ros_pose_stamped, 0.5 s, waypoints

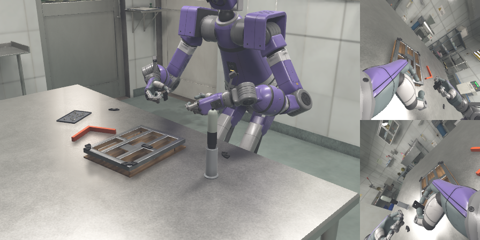R 482 1 168, -4 98 -19, 96 -2 -28, 6, tips 18 32 107, 18 60 108, 7 45 63, -10 43 56. L 450 108 165, -8 -98 -16, -95 3 31, 16, tips 17 -25 107, 17 -69 107, 7 -44 74, -10 -40 66. Base. Camera 1525 1085 636, -67 -65 -35, -69 72 -1
right_pose: {position: {x: 0.4819, y: 0.0008, z: 0.1676}, orientation: {x: -0.611, y: -0.474, z: -0.370, w: 0.516}}
right_gripper: {position: 0.0057}
right_thumb: {thumb_x: 0.0176, thumb_y: 0.0321, thumb_z: 0.1066}
right_index: {index_x: 0.0180, index_y: 0.0602, index_z: 0.1081}
right_middle: {middle_x: 0.0067, middle_y: 0.0455, middle_z: 0.0626}
right_ring: {ring_x: -0.0099, ring_y: 0.0426, ring_z: 0.0558}
left_pose: {position: {x: 0.4496, y: 0.1083, z: 0.1653}, orientation: {x: 0.597, y: -0.472, z: 0.358, w: 0.541}}
left_gripper: {position: 0.0163}
left_thumb: {thumb_x: 0.0175, thumb_y: -0.0249, thumb_z: 0.1069}
left_index: {index_x: 0.0171, index_y: -0.0686, index_z: 0.1074}
left_middle: {middle_x: 0.0067, middle_y: -0.0437, middle_z: 0.0739}
left_ring: {ring_x: -0.0101, ring_y: -0.0398, ring_z: 0.0659}
base: {forward: 0.0000, left: 0.0000, turn_left: 0.000}

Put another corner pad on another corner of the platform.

right_pose: {position: {x: 0.5581, y: -0.0074, z: 0.1415}, orientation: {x: -0.671, y: -0.594, z: -0.253, w: 0.365}}
right_gripper: {position: 0.0000}
right_thumb: {thumb_x: 0.0176, thumb_y: 0.0379, thumb_z: 0.1029}
right_index: {index_x: 0.0193, index_y: 0.0532, index_z: 0.1047}
right_ring: {ring_x: -0.0099, ring_y: 0.0419, ring_z: 0.0562}
left_pose: {position: {x: 0.4606, y: 0.1904, z: 0.1356}, orientation: {x: 0.616, y: -0.649, z: 0.213, w: 0.391}}
left_gripper: {position: 0.0164}
left_thumb: {thumb_x: 0.0174, thumb_y: -0.0249, thumb_z: 0.1069}
left_index: {index_x: 0.0169, index_y: -0.0685, index_z: 0.1073}
left_middle: {middle_x: 0.0067, middle_y: -0.0437, middle_z: 0.0740}
left_ring: {ring_x: -0.0101, ring_y: -0.0398, ring_z: 0.0660}
